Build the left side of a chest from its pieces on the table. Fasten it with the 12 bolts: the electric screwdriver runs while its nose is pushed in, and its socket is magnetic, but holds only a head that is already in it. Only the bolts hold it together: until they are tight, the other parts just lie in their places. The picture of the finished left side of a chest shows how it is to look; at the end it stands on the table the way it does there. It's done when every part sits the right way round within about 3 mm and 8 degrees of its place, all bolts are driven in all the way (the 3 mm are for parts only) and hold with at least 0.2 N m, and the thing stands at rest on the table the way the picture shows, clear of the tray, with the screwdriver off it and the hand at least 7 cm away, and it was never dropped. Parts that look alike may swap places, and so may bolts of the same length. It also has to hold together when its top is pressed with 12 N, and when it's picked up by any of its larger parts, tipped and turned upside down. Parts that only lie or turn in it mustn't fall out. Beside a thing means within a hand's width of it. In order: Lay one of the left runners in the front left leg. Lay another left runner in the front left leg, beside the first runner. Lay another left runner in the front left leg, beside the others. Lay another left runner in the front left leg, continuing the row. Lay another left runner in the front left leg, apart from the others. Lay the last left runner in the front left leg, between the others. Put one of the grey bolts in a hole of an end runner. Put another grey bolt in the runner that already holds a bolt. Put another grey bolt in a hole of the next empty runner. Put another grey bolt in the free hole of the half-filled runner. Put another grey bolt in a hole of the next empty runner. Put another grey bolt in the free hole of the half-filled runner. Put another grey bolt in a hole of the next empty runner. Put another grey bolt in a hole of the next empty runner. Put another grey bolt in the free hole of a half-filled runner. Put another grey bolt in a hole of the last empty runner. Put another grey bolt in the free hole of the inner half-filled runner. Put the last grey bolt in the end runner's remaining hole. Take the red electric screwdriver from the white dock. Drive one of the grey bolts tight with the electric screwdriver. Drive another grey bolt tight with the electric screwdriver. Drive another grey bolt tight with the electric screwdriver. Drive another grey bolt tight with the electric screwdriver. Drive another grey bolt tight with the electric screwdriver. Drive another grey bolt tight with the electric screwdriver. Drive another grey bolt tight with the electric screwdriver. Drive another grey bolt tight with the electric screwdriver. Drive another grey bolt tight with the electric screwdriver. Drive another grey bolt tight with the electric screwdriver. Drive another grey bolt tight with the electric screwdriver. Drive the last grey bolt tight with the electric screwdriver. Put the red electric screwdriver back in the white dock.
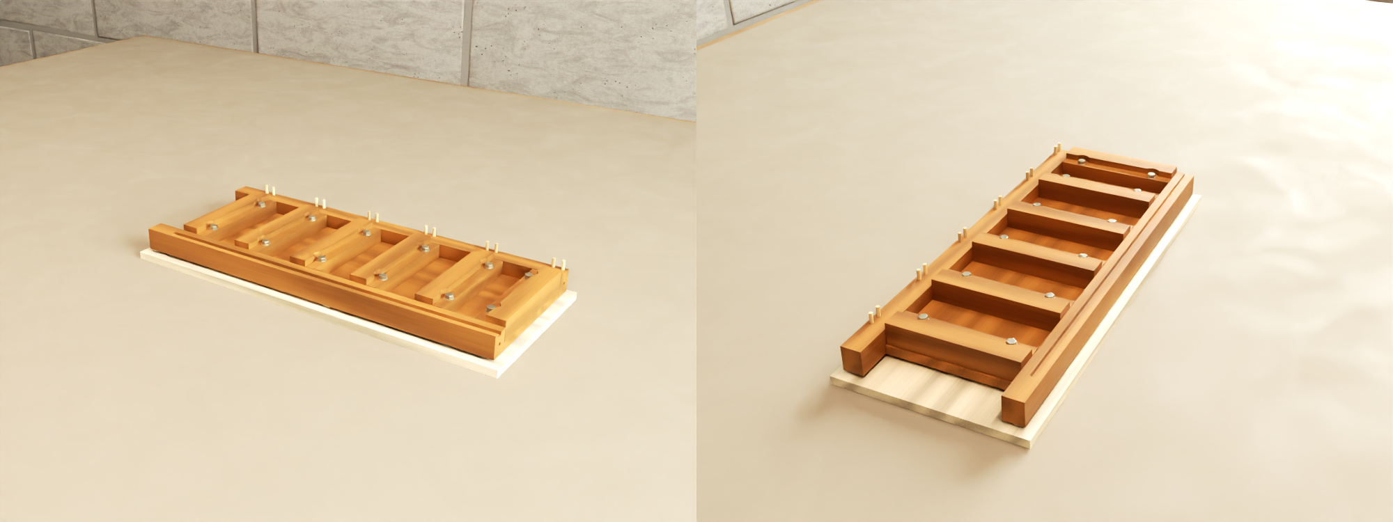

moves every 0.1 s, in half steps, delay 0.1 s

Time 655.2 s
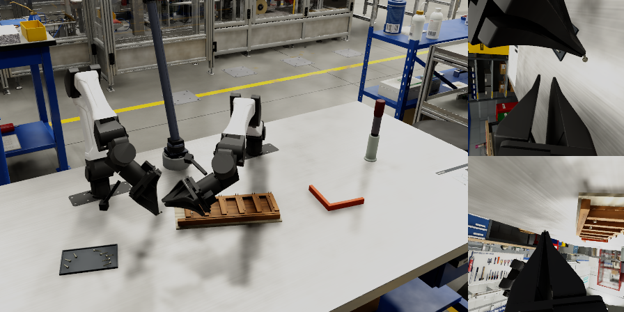C528 R452700526576564490491525596002 L461694518419551470539584539015

hold
hold
hold
hold
hold
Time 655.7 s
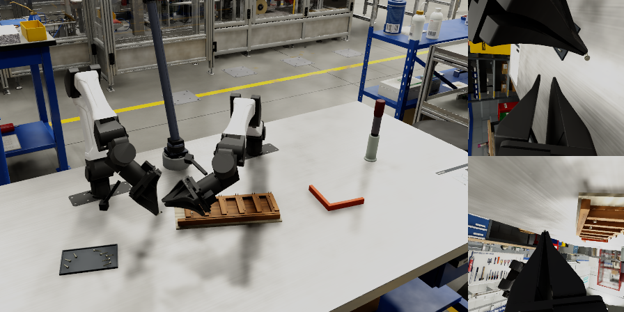C528 R452700526576564490491525596002 L461700518420553473539581543015

hold
hold
hold
hold
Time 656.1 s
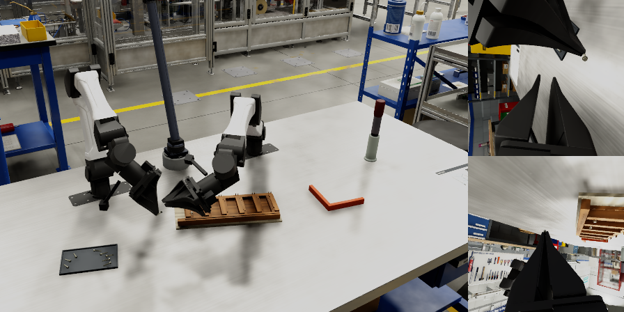C528 R452700526576564490491525596002 L461700519420554473540581543015

hold
hold
hold
hold
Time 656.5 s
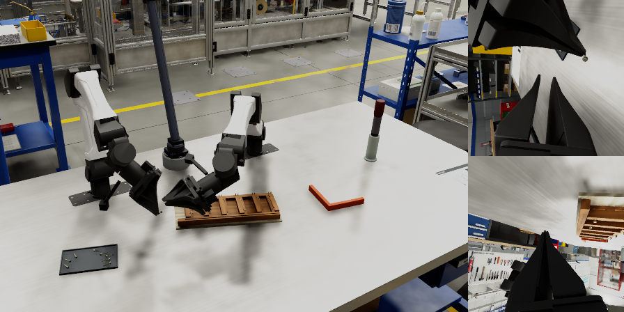C528 R452700526576564490491525596002 L461699518420552472539582541015

hold
hold
hold
hold
